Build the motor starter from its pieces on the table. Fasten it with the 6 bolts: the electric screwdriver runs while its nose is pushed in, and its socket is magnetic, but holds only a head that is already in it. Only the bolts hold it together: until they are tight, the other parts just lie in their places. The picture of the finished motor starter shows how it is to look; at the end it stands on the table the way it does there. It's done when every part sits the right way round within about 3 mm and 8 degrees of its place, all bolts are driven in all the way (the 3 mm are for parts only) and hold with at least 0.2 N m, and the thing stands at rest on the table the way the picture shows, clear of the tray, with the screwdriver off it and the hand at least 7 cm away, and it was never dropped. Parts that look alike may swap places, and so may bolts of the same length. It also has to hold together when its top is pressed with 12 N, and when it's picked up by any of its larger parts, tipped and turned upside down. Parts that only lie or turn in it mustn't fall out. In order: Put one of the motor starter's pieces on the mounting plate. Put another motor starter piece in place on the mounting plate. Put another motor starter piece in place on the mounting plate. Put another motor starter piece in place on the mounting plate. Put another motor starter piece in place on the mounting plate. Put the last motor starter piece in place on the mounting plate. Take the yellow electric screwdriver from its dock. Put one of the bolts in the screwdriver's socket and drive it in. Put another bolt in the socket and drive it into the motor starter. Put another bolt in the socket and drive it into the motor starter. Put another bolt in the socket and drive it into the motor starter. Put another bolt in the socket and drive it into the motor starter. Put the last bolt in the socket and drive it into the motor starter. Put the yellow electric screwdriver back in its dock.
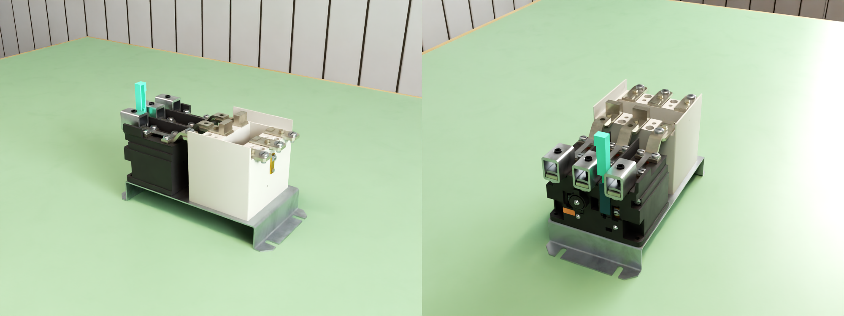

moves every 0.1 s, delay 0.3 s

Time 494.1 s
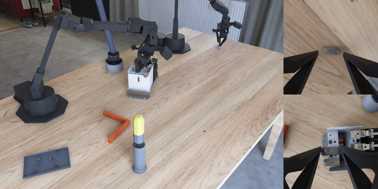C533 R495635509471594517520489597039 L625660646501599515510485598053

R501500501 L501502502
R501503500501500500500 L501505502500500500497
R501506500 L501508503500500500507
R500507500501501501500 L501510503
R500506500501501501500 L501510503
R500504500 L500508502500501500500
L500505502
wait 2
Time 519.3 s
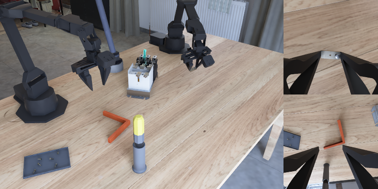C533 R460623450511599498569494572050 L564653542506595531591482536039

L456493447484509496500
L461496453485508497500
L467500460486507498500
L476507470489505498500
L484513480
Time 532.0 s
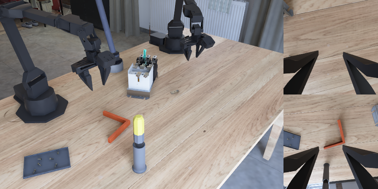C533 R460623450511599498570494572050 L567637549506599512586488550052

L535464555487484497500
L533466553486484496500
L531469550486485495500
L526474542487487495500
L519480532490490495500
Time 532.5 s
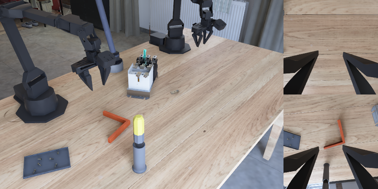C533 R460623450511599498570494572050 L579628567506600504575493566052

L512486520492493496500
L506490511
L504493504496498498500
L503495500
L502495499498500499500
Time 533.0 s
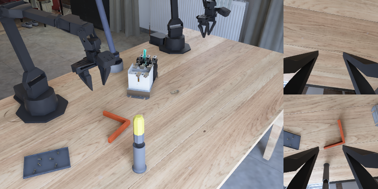C533 R460623450511599498570494572050 L587622581511599494564498577052

hold
hold
hold
hold
L501495499
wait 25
R502496500
R506497504500495499500
R512499508500490500500
R523501514501480501500
R532503519502472502500
R540505525502465502500
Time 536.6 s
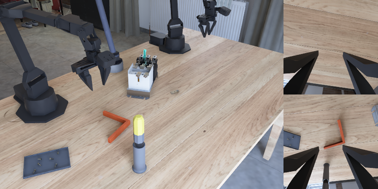C533 R460623450511599498568494573050 L587622581511599493564498577052

R545507530502460502504
R548508531502457502500
R550509532502456501500
R550510532502456500500
R551511532501456499500
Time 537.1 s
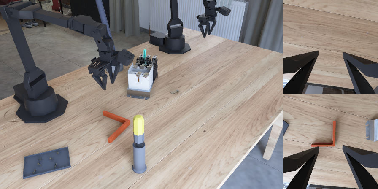C533 R472626458507600504533494594054 L587622581511599493564498577052

R552511532501456498500
R553510533501456496500
R555510534501457495503
R556509535501457493500
R557509536500457491500
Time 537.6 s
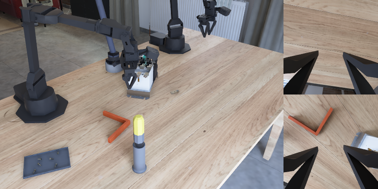C533 R491631470502600509473492596054 L587622581511599493564498577052

R557510536500457490496
R557511537499457489500
R555512538498457488500
R551513540496457488500
R547515542495457488500
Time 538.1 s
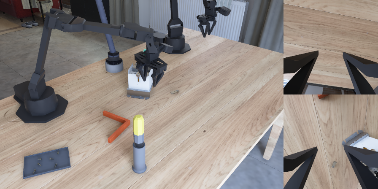C533 R512637483504599511423496564053 L587622581511599493564498577052

R542517544494457488500
R538519545493458488500
R532520543493462489500
R527520539493467491500
R521520530495475493500
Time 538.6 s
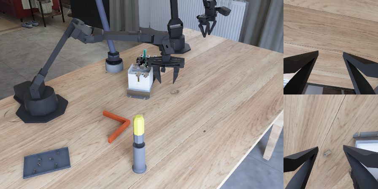C533 R529646497511599510401510509053 L587622581511599493564498577052

R516519521496483494500
R510517512498490496500
R505513507499495498500
R502507504
hold
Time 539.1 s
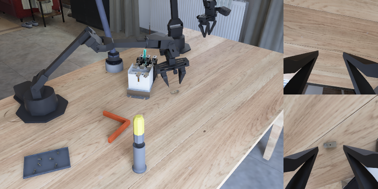C533 R537656509514599508405516472053 L587622581511599493564498577052

R501498502
hold
hold
hold
hold
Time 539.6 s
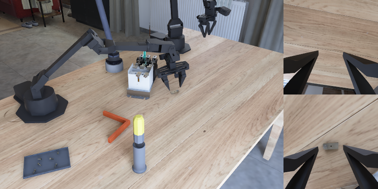C533 R537661510515599507407516468053 L588622581511599493564498577052

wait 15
R502495502
R503495503499500499503
R504496503499500500500
R505497505498501500496
R505497505498501500500
R505497505
R505496504499500500500
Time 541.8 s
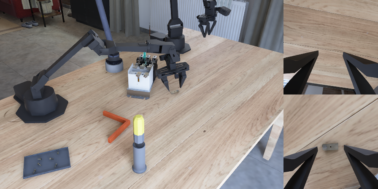C533 R537662510513599506406514468054 L588622581511599493564498577052

hold
hold
hold
hold
hold
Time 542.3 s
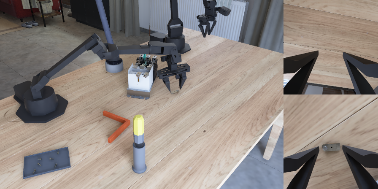C533 R538664511511599504406512468050 L588622581511599493564498577052

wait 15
R502492500
R502494498
R502496498
R502498498
R503497499
R503496499501500498460
R503495499500500498460
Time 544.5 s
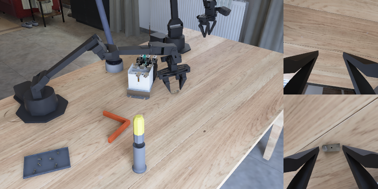C533 R538665511511599504406511468050 L588622581511599493564498577052

R503495499500500498460
R502494499500500498462
hold
hold
R500496499
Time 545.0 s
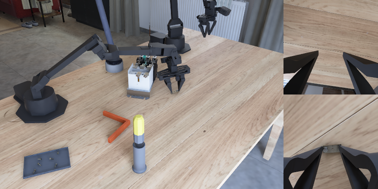C533 R539666511512599504406513468026 L588622581511599493564498577052

hold
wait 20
R500496499500500500540
R500496499500500500540
R500496499500500500540
R500496499500500499536
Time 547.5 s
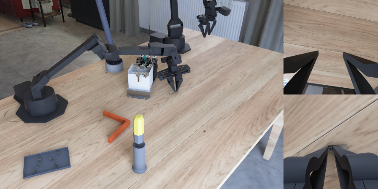C533 R539665511513599504406513468009 L588622581511599493564498577052

hold
hold
hold
hold
R499494499500500500500
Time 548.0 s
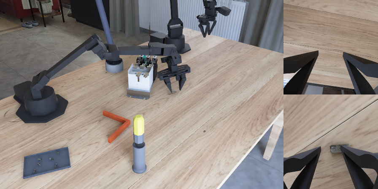C533 R539665511513599504406514468046 L588622581511599493564498577052

R501479499501500497500
R502464499501500495500
R501457499502500493500
R500452498
R500448498503500491500
R500449498
R501453498502500492500
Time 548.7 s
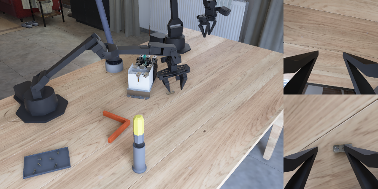C533 R538665511513599505406514468056 L588622581511599493564498577052

R502457498502500492500
hold
hold
hold
hold
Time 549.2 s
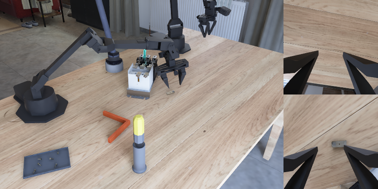C533 R537657511516599506407517468056 L588622581511599493564498577052

hold
hold
hold
hold
hold
hold
hold
hold
hold
hold
hold
hold
hold
hold
hold
hold
hold
hold
R504469500
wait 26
R501467498503500495500
R496466496505499498503
R492465494508499500500
R489467493510498502495
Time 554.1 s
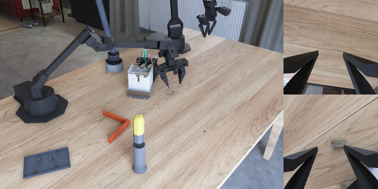C533 R537657510516598506407517468056 L588622581511599493564498577052

R491480494509499503500
R495499495507499504500
R498508499505500503500
R499511503
R500510504
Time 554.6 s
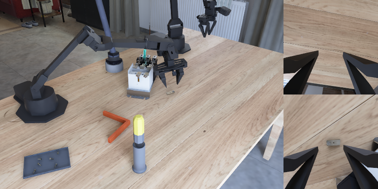C533 R533656509510598514406514468054 L588622581511599493564498577052

R501503503501499499500
hold
hold
hold
hold
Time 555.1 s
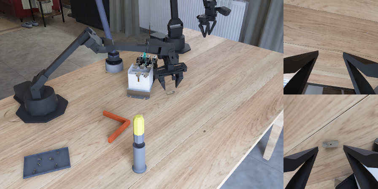C533 R532660509506598518406512468054 L588622581511599493564498577052

R501496502
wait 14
R501496502501500499503
R502499502
R502502502502501499496
R503505502
R503506502503500499500
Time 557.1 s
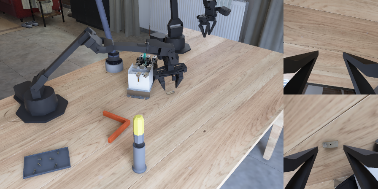C533 R532660509506598519406512468057 L588622581511599493564498577052

R503506502
R502504501503500499500
R502501500
hold
hold
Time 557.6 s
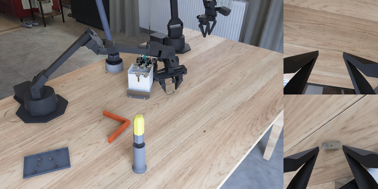C533 R533664510506598521406513468050 L588622581511599493564498577052

hold
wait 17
R503495499
R504496498
R504498499
R503499500500500499460
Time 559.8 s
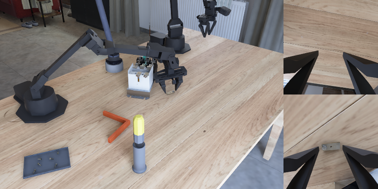C533 R533664510506597522406513469050 L588622581511599493564498577052

R503497500500500498460
R503496501500500498460
R503495501500500498460
hold
hold
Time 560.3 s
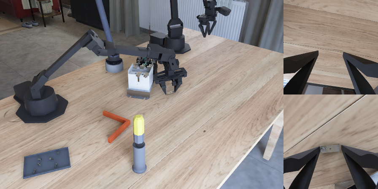C533 R532666510505597522406512469040 L588622581511599493564498577052

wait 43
R504484500501500497500
R506466499501500494500
R505453499501501493500
R504443498501503493500
R501434498501510494500
R497433499501517496500
R494433498501526497500
R491432498501533497500
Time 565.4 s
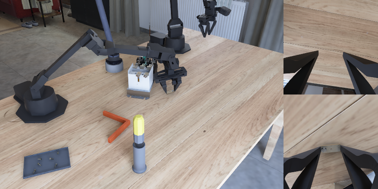C533 R532664510506597522406512469039 L588622581511599493564498577052

R489430499501538496500
R486428501502541495500
R483429501503542495500
R479432501504542495500
R474437502505542495500
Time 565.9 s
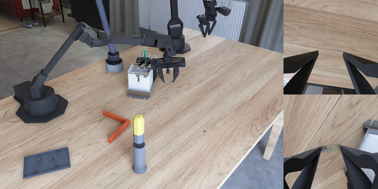C533 R529649508510598518401510505039 L588622581511599493564498577052

R470442503506542496500
R466449504507542497500
R462456505508542499500
R458464505508542500500
R454471505508541502500
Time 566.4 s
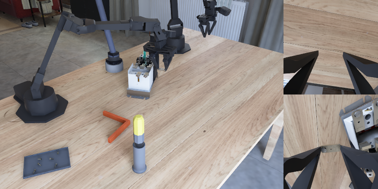C533 R521633508518598512421507561039 L588622581511599493564498577052

R450479505508541504500
R447486505507541506500
R448492505505539507500
R453496505504535506500
R461500503502528504500
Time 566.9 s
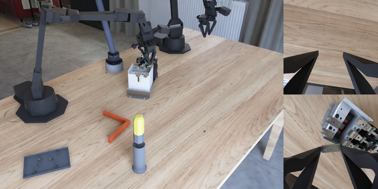C533 R506627510517598510470496595039 L588622581511599493564498577052

R471503502501520501500
R482507501500512500500
R491513501500506501500
R497511501500502501500
R499507501
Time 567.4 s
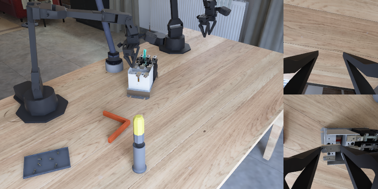C533 R489631511508599507517492598039 L588622581511599493564498577052

R500504501
hold
hold
hold
hold
